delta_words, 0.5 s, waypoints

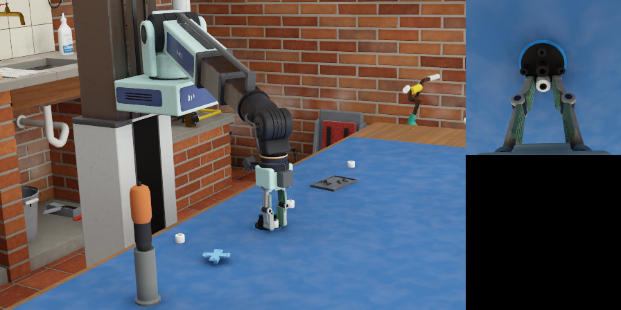R 72 598 1693, -1 100 0, 78 1 63, 27. Base. Camera 1379, -1 25 97, 100 4 0

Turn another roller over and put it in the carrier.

R up 29 away 2 tipaway 0 open 1
